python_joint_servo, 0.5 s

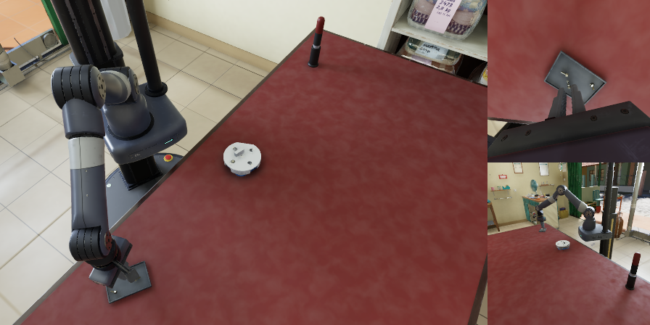R joints 25 57 61 3 68 -67, 564 -223 46, -7 8 -99, 65 -76 -11, 13. Torso joints 430. Base. Camera 1037 -154 966, -52 34 -78, 54 84 0
arm.servo_j([0.437, 0.987, 1.065, 0.051, 1.183, -1.166])
arm.gripper.move(0.013)
torso.move(0.430)
base.move(0.000, 0.000, 0.000)

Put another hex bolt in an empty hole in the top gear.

arm.servo_j([0.444, 0.990, 1.090, 0.049, 1.157, -1.182])
